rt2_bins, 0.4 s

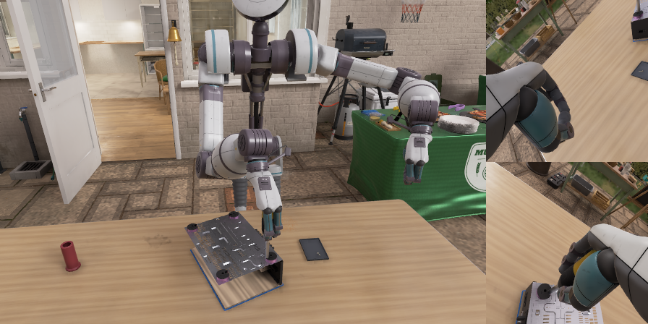R 744 -93 222, -5 2 -100, 100 0 -5, 24, tips 20 34 152, 34 76 154, 9 80 153. L 596 423 254, 0 0 -100, -91 42 0, 0, tips 25 -51 133, 28 -66 135, 9 -55 87. Base. Camera 1485 -258 782, -90 11 -42, 13 99 -1

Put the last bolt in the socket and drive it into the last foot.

0 128 128 133 128 128 128 237 128 128 128 128 128 128 128 128 128 128 128 128 128 128 128 255 128 128 128 128 128 128 128 128 128 128 128 128
